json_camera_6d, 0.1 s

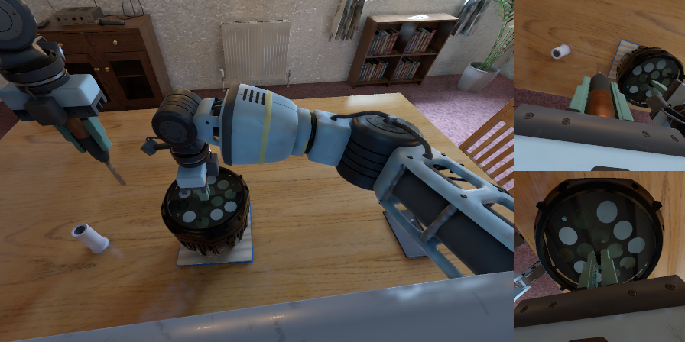R -123 51 511, 0 65 76, -6 -75 65, 8. L -308 -51 411, 0 64 77, 99 -9 8, 30. Base. Camera 629, 0 -66 -75
{"right": {"position": [-0.123, 0.051, 0.511], "rotation": [-0.998, 0.048, -0.039, -0.062, -0.755, 0.653], "gripper": 0.008}, "left": {"position": [-0.308, -0.051, 0.411], "rotation": [-0.120, -0.762, 0.637, 0.993, -0.089, 0.080], "gripper": 0.030}, "base": [0.000, 0.000, 0.000]}

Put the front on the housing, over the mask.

{"right": {"position": [-0.122, 0.054, 0.515], "rotation": [-0.998, 0.043, -0.044, -0.061, -0.751, 0.657], "gripper": 0.000}, "left": {"position": [-0.308, -0.052, 0.410], "rotation": [-0.120, -0.762, 0.637, 0.993, -0.089, 0.080], "gripper": 0.001}, "base": [0.000, 0.000, 0.000]}
